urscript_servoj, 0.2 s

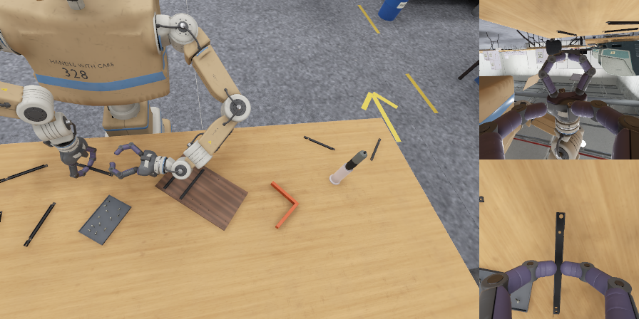R joints 112 2 -115 109 -61 10 41, 325 -82 831, 1 0 -100, -90 43 -1, 4, tips 0 -11 130, 0 9 131. L joints 59 37 -87 89 -16 50 -43, 333 12 895, -26 -97 0, 97 -26 0, 28, tips 0 22 130, 0 -22 130. Torso joints 426. Base. Camera 782 276 1637, -47 19 -86, 17 98 12
servoj([1.9514, 0.0394, -2.0013, 1.9033, -1.0729, 0.1791, 0.7089]) # right
rq_move(248) # right
set_thumb([0.000, -0.011, 0.130]) # right
set_index([0.000, 0.009, 0.131]) # right
servoj([1.0289, 0.6421, -1.5145, 1.5564, -0.2793, 0.8644, -0.7443]) # left
rq_move(199) # left
set_thumb([0.000, 0.022, 0.130]) # left
set_index([0.000, -0.022, 0.130]) # left
set_torso([0.426])
set_base([0.000, 0.000, 0.0000])

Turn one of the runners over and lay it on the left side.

servoj([1.9656, 0.0407, -1.9898, 1.9002, -1.0818, 0.2024, 0.7072]) # right
rq_move(255) # right
set_thumb([0.000, -0.003, 0.125]) # right
set_index([0.000, -0.004, 0.124]) # right
set_base([0.000, 0.000, -0.0001])
